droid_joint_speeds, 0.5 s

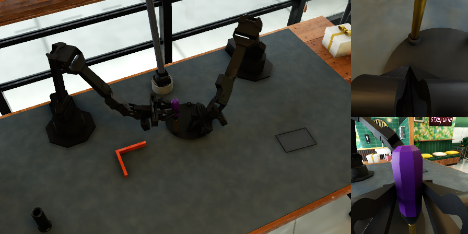R joints 53 5 137 156 48 14, 291 -64 163, 33 94 -11, 94 -33 1, 30. L joints 52 31 93 49 40 94, 311 -9 21, -14 -60 -79, -97 23 0, 0. Camera 1222 -504 1310, -59 28 -76, 43 90 0

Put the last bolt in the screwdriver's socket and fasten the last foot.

[0.00, 0.00, 0.00, 0.00, 0.00, 0.00, 0.70, 0.00, 0.00, 0.00, 0.00, 0.00, 0.00, 1.00]
